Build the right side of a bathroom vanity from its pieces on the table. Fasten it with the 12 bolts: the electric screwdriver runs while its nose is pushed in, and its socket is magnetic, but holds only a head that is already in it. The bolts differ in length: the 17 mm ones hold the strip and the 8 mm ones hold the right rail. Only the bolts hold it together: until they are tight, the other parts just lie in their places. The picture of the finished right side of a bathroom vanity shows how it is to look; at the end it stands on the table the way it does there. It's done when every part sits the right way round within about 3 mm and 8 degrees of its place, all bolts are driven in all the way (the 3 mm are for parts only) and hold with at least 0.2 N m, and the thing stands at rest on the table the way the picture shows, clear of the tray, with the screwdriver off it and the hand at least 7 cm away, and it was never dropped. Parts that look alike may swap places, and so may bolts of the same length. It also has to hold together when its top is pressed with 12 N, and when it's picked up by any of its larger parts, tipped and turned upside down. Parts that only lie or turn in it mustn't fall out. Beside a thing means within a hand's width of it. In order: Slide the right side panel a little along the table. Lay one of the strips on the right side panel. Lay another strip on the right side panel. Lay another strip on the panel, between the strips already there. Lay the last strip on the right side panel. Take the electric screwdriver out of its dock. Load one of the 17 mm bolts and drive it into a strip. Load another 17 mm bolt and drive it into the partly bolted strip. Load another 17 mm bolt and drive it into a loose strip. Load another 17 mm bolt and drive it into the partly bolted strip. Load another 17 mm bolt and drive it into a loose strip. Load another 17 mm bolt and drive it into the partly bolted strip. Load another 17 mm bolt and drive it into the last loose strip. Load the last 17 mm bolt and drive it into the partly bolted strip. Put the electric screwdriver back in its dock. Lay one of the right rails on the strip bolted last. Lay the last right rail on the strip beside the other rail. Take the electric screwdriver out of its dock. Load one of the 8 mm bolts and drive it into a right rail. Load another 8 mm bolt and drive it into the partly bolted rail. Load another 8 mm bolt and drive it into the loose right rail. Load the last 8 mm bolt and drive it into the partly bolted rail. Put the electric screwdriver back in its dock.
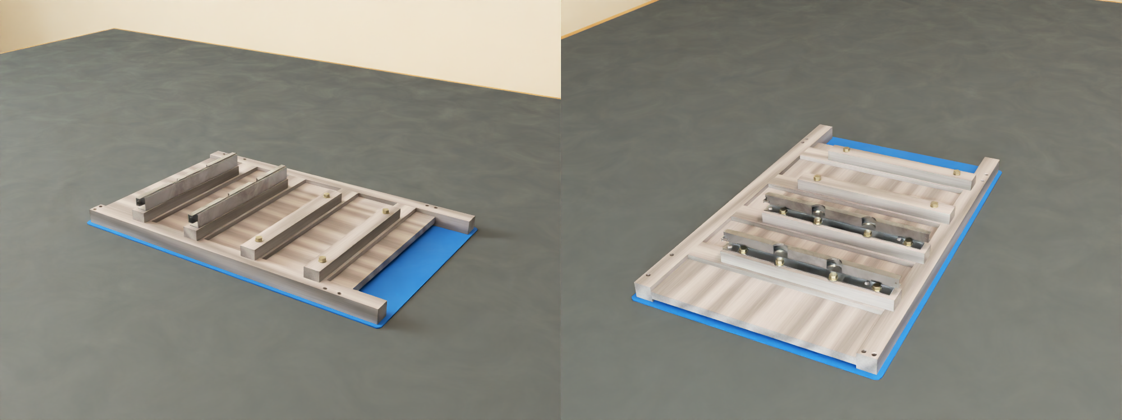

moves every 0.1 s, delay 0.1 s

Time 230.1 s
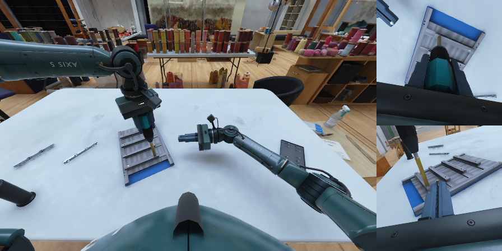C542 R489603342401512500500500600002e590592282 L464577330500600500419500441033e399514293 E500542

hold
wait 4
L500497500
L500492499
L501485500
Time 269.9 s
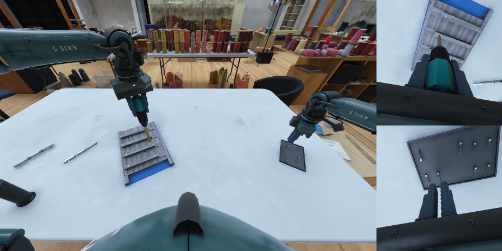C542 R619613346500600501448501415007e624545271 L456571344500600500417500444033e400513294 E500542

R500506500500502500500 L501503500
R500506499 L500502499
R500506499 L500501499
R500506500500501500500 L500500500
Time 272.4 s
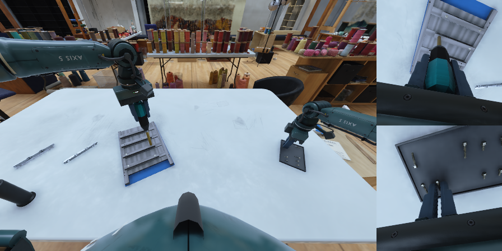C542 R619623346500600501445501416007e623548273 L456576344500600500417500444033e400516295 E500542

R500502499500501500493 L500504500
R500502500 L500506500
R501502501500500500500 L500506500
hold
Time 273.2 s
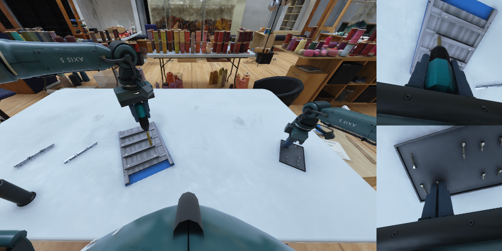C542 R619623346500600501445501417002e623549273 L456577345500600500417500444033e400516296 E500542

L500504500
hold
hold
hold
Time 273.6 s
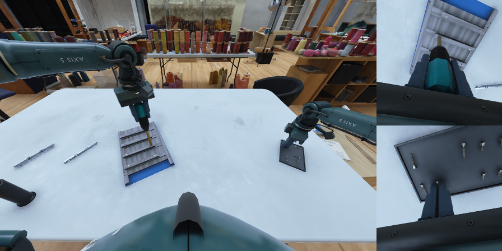C542 R619623346500600501445501417002e623549273 L456577345500600500417500444033e400516296 E500542

hold
hold
hold
hold
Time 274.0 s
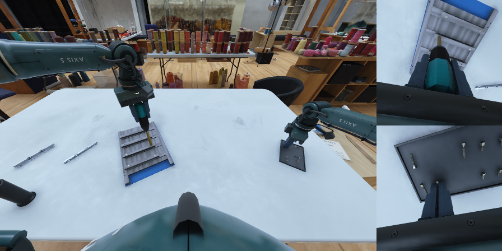C542 R619623346500600501445501417002e623549273 L456577345500600500417500444033e400516296 E500542

hold
R500501501 L500504500
R500497500
R498492500500498501500 L500505500
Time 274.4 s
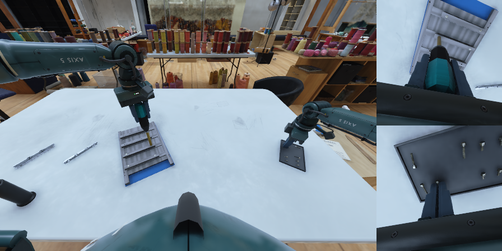C542 R619623346500600501445501417002e623549273 L456577345500600500417500444033e400516295 E500542

R490484500500492503500
R480480500501484506500
R467480500502474510500
R456483499503466514500
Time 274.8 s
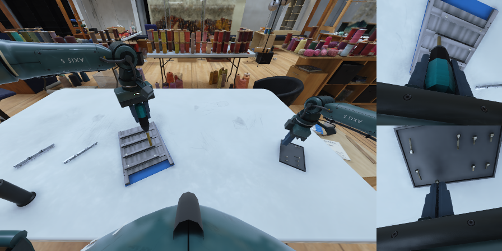C542 R613616346494600502459499409002e624547272 L456577345500600500417500444033e400516296 E500542

R452488498506462515500
R452491498508462515500
R452493498510462515500
R452494499512463515500 L500504500
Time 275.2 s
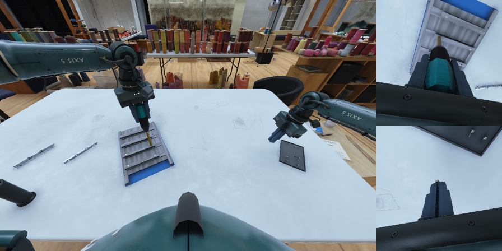C542 R593611345472596502513505401002e624547272 L456577345500600500417500444033e400516296 E500542

R451495498514463516500
R451495499517464516500
R452495498519466515500 L500504500
R452495498520467515500
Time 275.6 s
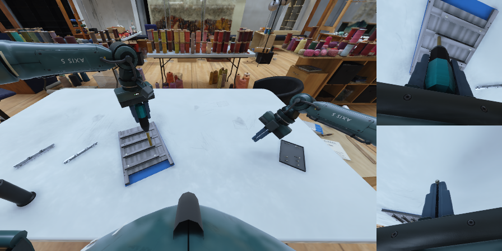C542 R573609345451587501556533424002e623551273 L456578345500600500417500444033e400516296 E500542

R451496498522467515500
R452496499524469516500 L500504500
R453496498526470516500
R453497498528471515500 L500504499
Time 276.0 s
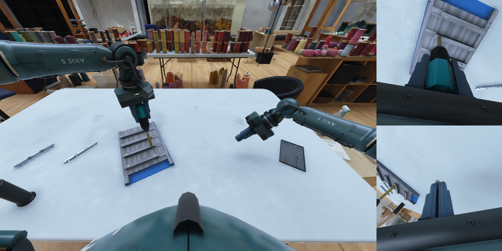C542 R552607344432573501570565472002e620556275 L456578345500600500417500444033e400517296 E500542

R452497498529474515500e490517507
R453497498530476515500 L500504500
R454498498532477515500 L500504500
R454498498533478515500
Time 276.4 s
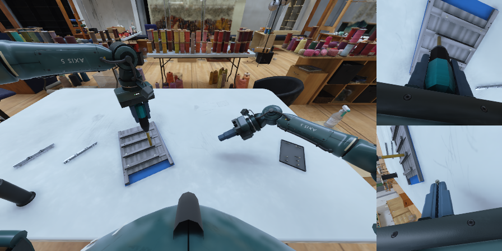C542 R532605343418557500555578529002e616564278 L456578345500600500417500444033e400516296 E500542

R453498498535480516500
R454498499536483516500 L500504500
R454498499537485515500
R454497499537487515500
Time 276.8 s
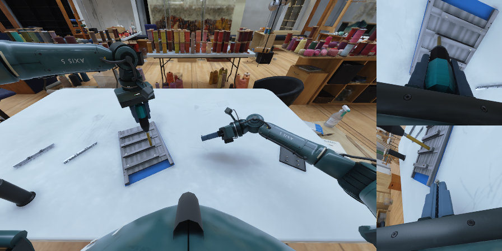C542 R512604343407537500524559577002e607576281 L456578345500600500417500444033e400516296 E500542

R454497498538489515500 L500504500
R457498498536491514500
R466499498529494511500
R477499499521496508500 L500504500
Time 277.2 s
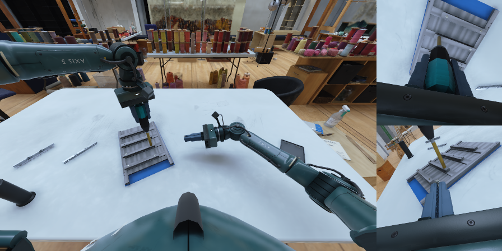C542 R494603342402517500502514599002e594589281 L456578345500600500417500444033e400517296 E500542

R489500500511499504500
L500504499
R500500500
hold
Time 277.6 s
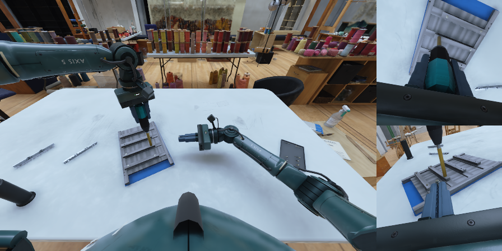C542 R489603342401512500501500600002e588594281 L456578345500600500418500443033e400517296 E500542

L500504500
hold
hold
hold
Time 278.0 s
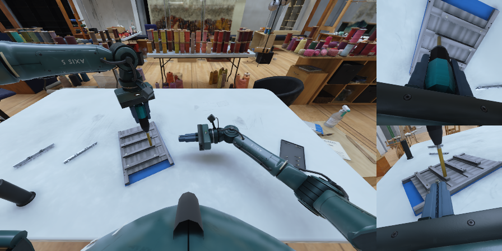C542 R490602342401512500500500600002e588594281 L456578345500600500417500444033e400517296 E500542

hold
L500502500
L500499500
L500498500500498500500
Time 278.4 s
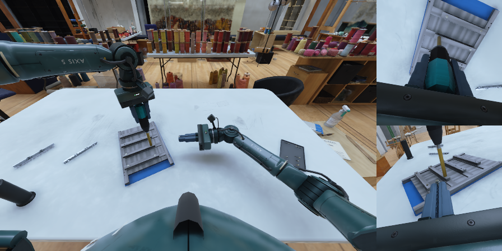C542 R490602342401512500500500600002e588593281 L456578345500600500417500444033e400517296 E500542

L500498499500496500500
L500497499
L500496500
L500494500
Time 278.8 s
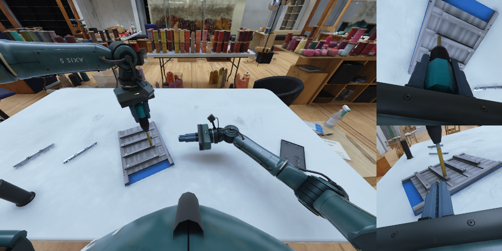C542 R490602342401512500501500600002e588593280 L456577344500600500419500441033e400516295 E500542

L500494499
L500496499500499500500
L500498500
hold
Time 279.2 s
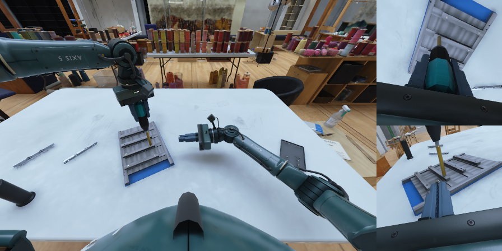C542 R490602342401512500501500600002e588593281 L456576344500600500420500441033e400516295 E500542

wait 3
L500494500
L501487500
L504477499e504488498
L508470499500501500500
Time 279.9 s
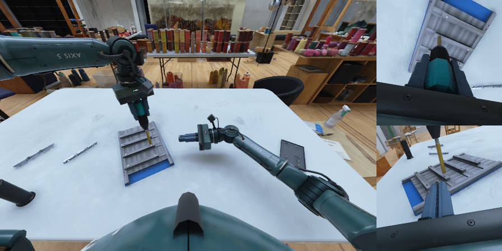C542 R490603342401512500501500600002e588593281 L457574344500600500420500440033e400515295 E500542

L518464499
L529461498500501500500
L540463497
L546469497500502500500e537482509
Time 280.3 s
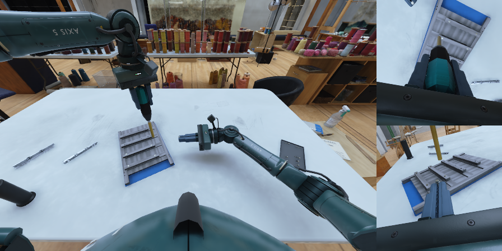C542 R490603342401512500500500600002e588594280 L464560344500600499419500441033e406509296 E500542

L550479497500502500500
L550488497500502500500
L539503497
L524515498
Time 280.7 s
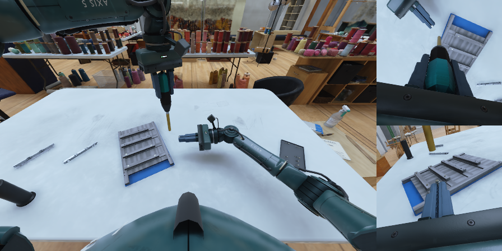C542 R490603342401512500500500600002e588594281 L484551342500600499417499444033e423503300 E500542

L509515500
L502508500
hold
hold
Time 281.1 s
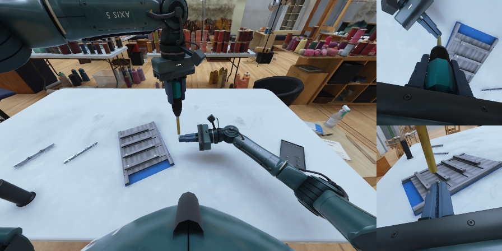C542 R490603342401512500500500600002e588594280 L490556342500600499417499444033e427505302 E500542

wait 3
L500499500
hold
hold
L500501500
L501506500
L501508500
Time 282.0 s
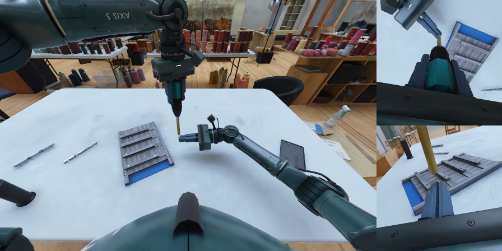C542 R490603342401512500501500600002e588594281 L490556342500600499417500444033e427505302 E500542

L500507500
R500499500 L500505499
L500504499
R500499500500500501500 L500504499e500499499
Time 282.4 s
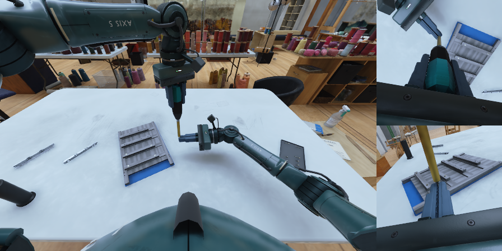C542 R490603342401512500501500600002e588594281 L490560342500600499417500444033e426507303 E500542

R500500500500500502500 L500506500
R499498500500500503500 L500506500
R499497500500500505500 L500505500
R499496500500500507500
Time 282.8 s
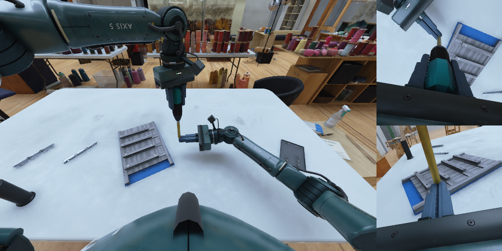C542 R490603342401511500501501600002e588594280 L490561342500600499417500444033e426507303 E500542

R499496500500500507500
R499497500501500506500
R499497500
R499498500500499502500 L500501499
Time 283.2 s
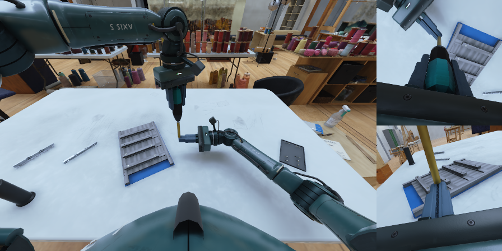C542 R489603342400504501501500600002e586597279 L490561342500600500417500444033e426507303 E500542

L500499500
L500498500
R500498499500500501500
R500499499
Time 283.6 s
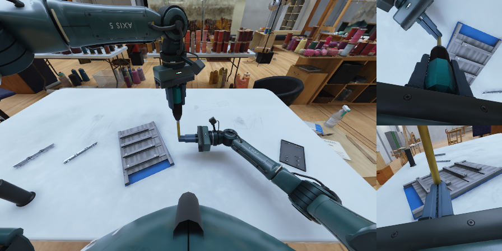C542 R489603342400502500500500600001e585597279 L490561342500600500417500444033e426506303 E500542

hold
hold
hold
R500499500
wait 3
R500499500500500500514
R500499500500500500508
hold
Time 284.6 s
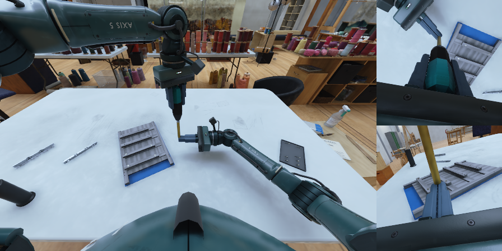C542 R489603342400502500500500600001e585597279 L490561342500600499417499444033e426507303 E500542

hold
hold
hold
hold
hold
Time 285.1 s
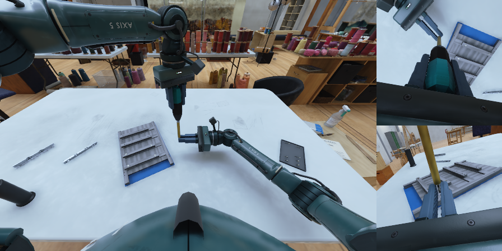C542 R489603342400502500500500600007e585597279 L490561342500600499417499444033e426507303 E500542

R501499500 L500498499
R505499500 L500494499
R512500500498500500500 L497489500
R522503499492501497500 L488483501
R532503498484501493500 L475481502
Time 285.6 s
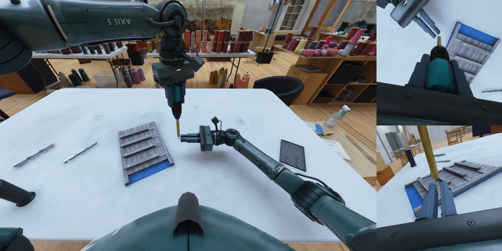C542 R493602342400502500500503600007e586597278 L489558342500600499417499444033e426506302 E500542

R541502496474502489500 L459485502
R546502496467504487500 L448491502e461499485
R547503496464506485500 L444497503
R547503496463508485500 L444501503
